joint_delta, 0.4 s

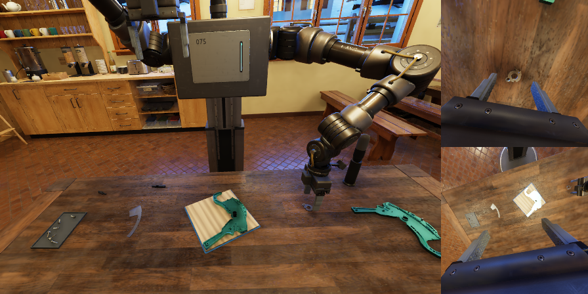R joints 136 23 -87 122 -83 47 -167, 362 -137 542, 0 0 -100, 0 100 0, 110. L joints 78 45 -125 115 -53 -24 64, 375 317 46, 1 0 -100, 100 1 1, 73. Torso joints 815. Base. Camera 913 33 572, -87 -5 -49, -3 100 -5

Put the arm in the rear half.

R499501500501500499500500 L489504509498501497185500 T501 B500500500
